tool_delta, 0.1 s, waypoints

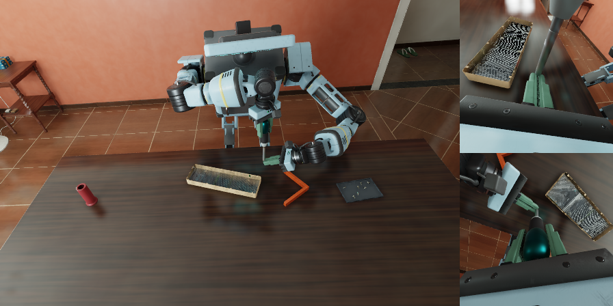R 81 649 779, 0 100 -1, -82 0 -57, 34. L 93 813 776, -87 43 24, 27 0 96, 2. Base. Camera 887, -6 69 72, 100 8 0

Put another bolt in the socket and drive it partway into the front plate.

R501500499500500547485 L500500500500500500498 B500500500
